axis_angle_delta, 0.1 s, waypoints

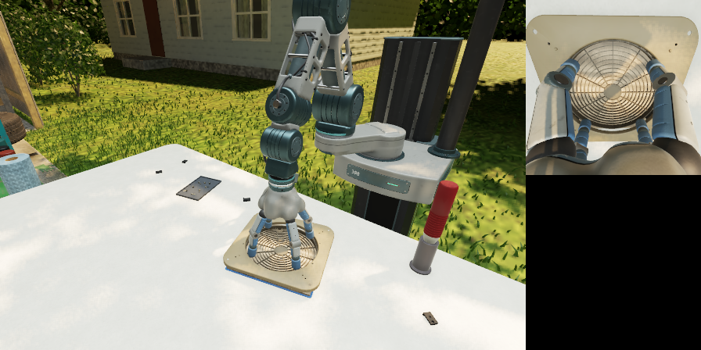R 481 -62 43, 0 3 -100, 46 89 3, 144, tips 0 -85 160, 83 0 161, 0 79 163, -79 0 163. Base. Camera 928 264 523, -67 -58 -47, -65 76 0

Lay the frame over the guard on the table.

position: 0.0 0.1 0.0; rotation: -0.96 0.22 -0.16 1.0; gripper: 16.0; thumb: 0.0 -4.0 -2.2; index: 5.0 0.0 -3.4; middle: 0.0 5.5 -3.5; ring: -5.5 0.0 -3.5
base: 0.0 0.0 0.0
